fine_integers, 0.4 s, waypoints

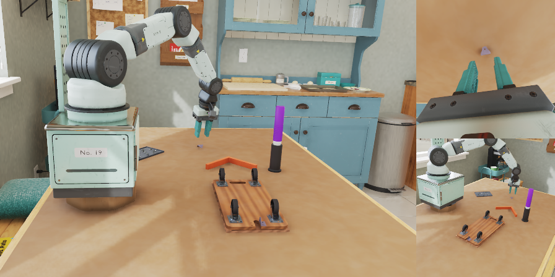R 346 491 63, -9 25 -97, -95 -32 1, 34. Camera 144 -1026 453, 14 95 -26, 99 -14 4
34567,49055,6263,-24158,17356,3260,3421

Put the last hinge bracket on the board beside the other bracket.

34425,49095,1681,-24322,17154,3281,3421
